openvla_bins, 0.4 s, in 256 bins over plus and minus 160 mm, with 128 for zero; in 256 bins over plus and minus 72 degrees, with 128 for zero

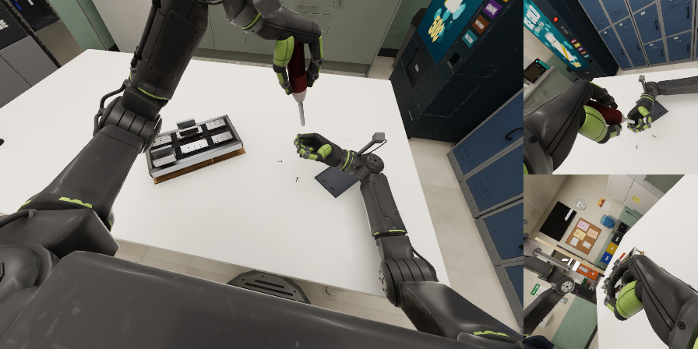R 94 -70 547, -91 21 -37, -39 -76 52, 0, tips 18 41 105, 19 53 107, 7 45 63, -10 43 56, -22 41 51. L 75 -181 389, 21 56 80, -87 49 -11, 27, tips 15 -22 124, 24 -63 125, 6 -64 125, -10 -43 57, -22 -42 51. Base. Head 12 56. Camera 558, 0 -56 -83

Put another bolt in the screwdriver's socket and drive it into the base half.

128 128 128 128 128 128 0 128 128 128 128 128 128 128 128 128 128 128 128 128 128 128 131 131 133 128 122 126 32 128 128 128 128 128 128 128 128 128 128 128 128 128 128 128 128 128 128 128 128
